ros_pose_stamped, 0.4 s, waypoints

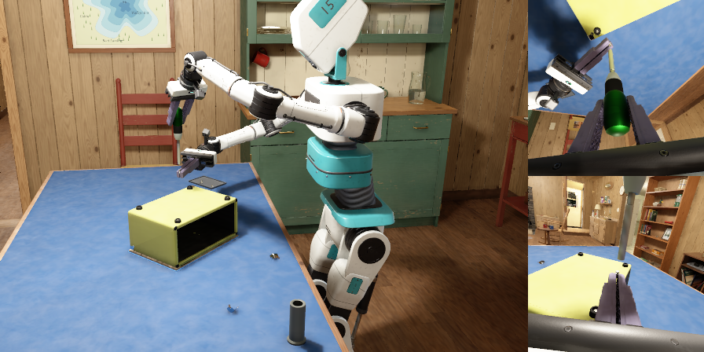R 595 -78 206, 49 86 -13, 87 -50 0, 2. L 605 -78 400, 27 -48 -83, 87 50 0, 38. Base. Camera 600 1767 829, -15 -93 -33, -99 16 1
right_pose: {position: {x: 0.5947, y: -0.0785, z: 0.2058}, orientation: {x: -0.651, y: -0.378, z: -0.569, w: 0.330}}
right_gripper: {position: 0.0021}
left_pose: {position: {x: 0.6047, y: -0.0784, z: 0.3999}, orientation: {x: 0.479, y: 0.829, z: -0.146, w: 0.250}}
left_gripper: {position: 0.0377}
base: {forward: 0.0000, left: 0.0000, turn_left: 0.000}

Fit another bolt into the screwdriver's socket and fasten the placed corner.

right_pose: {position: {x: 0.5945, y: -0.0784, z: 0.2060}, orientation: {x: -0.651, y: -0.378, z: -0.569, w: 0.330}}
right_gripper: {position: 0.0034}
left_pose: {position: {x: 0.6037, y: -0.0769, z: 0.3822}, orientation: {x: 0.479, y: 0.829, z: -0.146, w: 0.250}}
left_gripper: {position: 0.0005}
base: {forward: -0.0001, left: 0.0001, turn_left: 0.000}
